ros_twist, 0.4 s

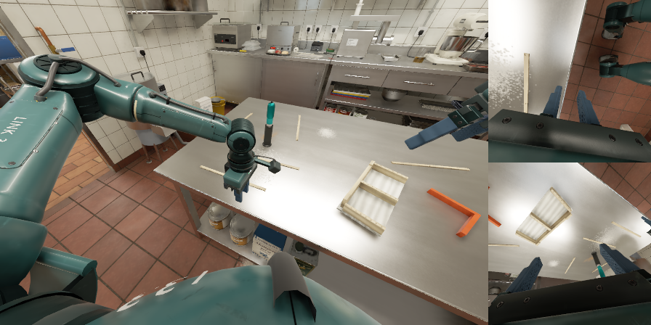R 447 -297 332, 38 18 -91, -42 91 0, 110. L 410 87 101, 0 0 -100, -96 26 0, 30. Base. Head 12 42. Camera 111 17 506, 73 15 -67, 21 -98 0

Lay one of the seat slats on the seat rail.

right_twist: {linear: {x: 0.000, y: 0.000, z: 0.000}, angular: {x: 0.00, y: 0.00, z: 0.00}}
right_gripper: {position: 0.110}
left_twist: {linear: {x: 0.044, y: -0.002, z: -0.026}, angular: {x: 0.00, y: 0.00, z: 0.00}}
left_gripper: {position: 0.024}
cmd_vel: {linear: {x: 0.000, y: 0.000}, angular: {z: 0.000}}
head: {pan: 0.00, tilt: 0.00}
